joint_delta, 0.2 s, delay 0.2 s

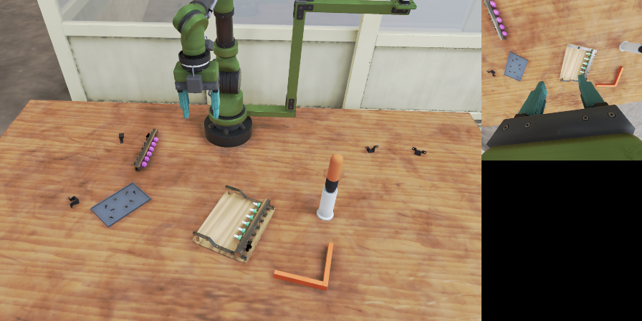R joints 5 -2 -1 94 -31 105 -39, 332 -32 326, 3 3 -100, 1 100 3, 62. Camera 1109 109 884, -74 -4 -68, -6 100 0

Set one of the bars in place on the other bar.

R560415422673574360427500
